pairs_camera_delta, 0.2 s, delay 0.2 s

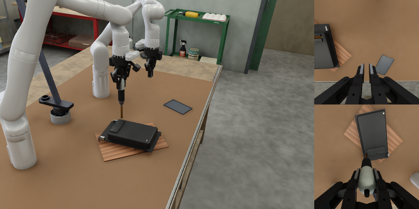R -166 -97 1244, -6 86 50, -46 42 -78, 30. L -35 -170 1416, -5 86 51, 33 -47 82, 11. Camera 829, 6 -86 -51

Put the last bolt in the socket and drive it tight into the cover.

R: position x=-1 y=+2 z=+2 rotation rx=+0.0 ry=+0.0 rz=-0.1 grip=-10 | L: position x=+0 y=+0 z=+0
